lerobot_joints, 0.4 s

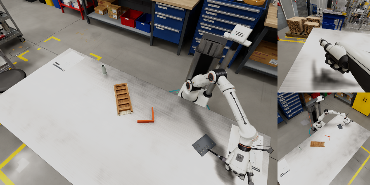R joints -43 26 79 -47 43 79, 675 497 779, 17 43 -89, 96 -29 4, 0, tips 92 136 113, 31 53 87, 8 50 78, -17 52 69, -40 56 88. Torso joints 179. Base. Camera 1151 50 1847, -54 -32 -78, -51 86 0
{"j1.pos": -42.7, "j2.pos": 26.1, "j3.pos": 79.3, "j4.pos": -47.2, "j5.pos": 43.4, "j6.pos": 79.1, "grip.pos": 0, "thumb_x.pos": 91.7, "thumb_y.pos": 135.7, "thumb_z.pos": 113.2, "index_x.pos": 31.2, "index_y.pos": 52.9, "index_z.pos": 86.9, "middle_x.pos": 8.0, "middle_y.pos": 50.2, "middle_z.pos": 78.2, "ring_x.pos": -16.6, "ring_y.pos": 51.7, "ring_z.pos": 69.1, "little_x.pos": -40.1, "little_y.pos": 56.3, "little_z.pos": 88.4, "t1.pos": 178.8, "forward.pos": 0.0, "left.pos": 0.0, "turn_left.pos": 0.0}

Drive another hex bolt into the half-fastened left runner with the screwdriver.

{"j1.pos": -42.8, "j2.pos": 26.4, "j3.pos": 79.1, "j4.pos": -47.3, "j5.pos": 44.1, "j6.pos": 78.2, "grip.pos": 0, "thumb_x.pos": 91.0, "thumb_y.pos": 136.3, "thumb_z.pos": 112.9, "index_x.pos": 31.3, "index_y.pos": 56.7, "index_z.pos": 83.3, "middle_x.pos": 7.8, "middle_y.pos": 54.2, "middle_z.pos": 78.1, "ring_x.pos": -16.7, "ring_y.pos": 52.7, "ring_z.pos": 67.7, "little_x.pos": -39.7, "little_y.pos": 57.2, "little_z.pos": 87.4, "t1.pos": 178.9, "forward.pos": 0.1, "left.pos": 0.0, "turn_left.pos": 0.0}
